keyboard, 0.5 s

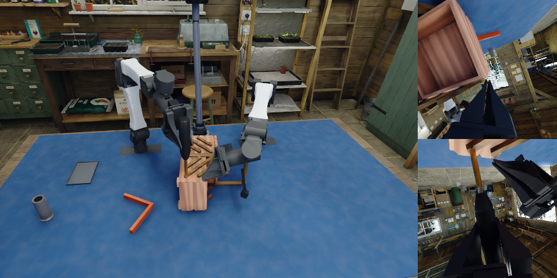R -64 455 654, 51 32 -80, 84 -1 54, 35. L 2 578 636, -95 30 -3, -14 -54 -83, 3. Camera 744, 1 55 83, 100 -2 0

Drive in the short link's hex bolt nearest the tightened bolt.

R> r4 x10
